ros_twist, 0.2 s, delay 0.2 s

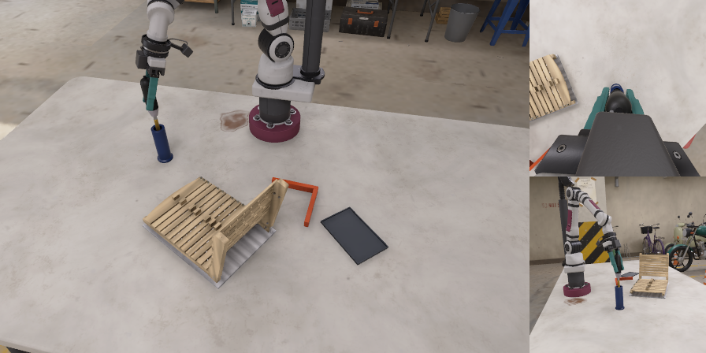R 229 -302 205, 20 -27 -94, -80 -60 0, 31. Camera 993 191 765, -69 -16 -70, -22 98 -1

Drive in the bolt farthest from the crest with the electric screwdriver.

twist: {linear: {x: 0.028, y: 0.042, z: 0.143}, angular: {x: 0.04, y: -0.04, z: 0.03}}
gripper: {position: 0.000}
